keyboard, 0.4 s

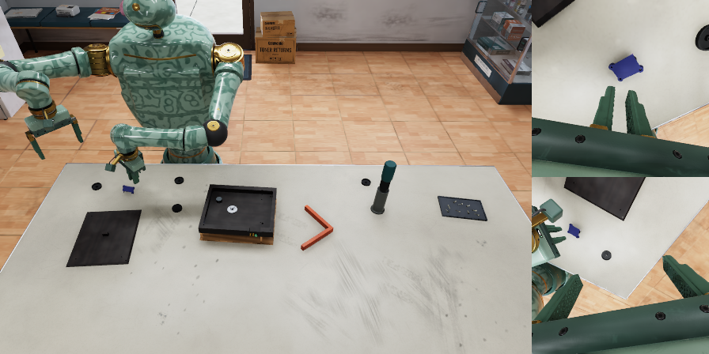R -640 730 933, 0 100 0, -72 0 -70, 110. L -484 942 1015, -11 99 10, -75 -14 64, 16. Base. Camera 991, 0 68 74, 100 0 0

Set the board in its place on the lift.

L> a4 f25
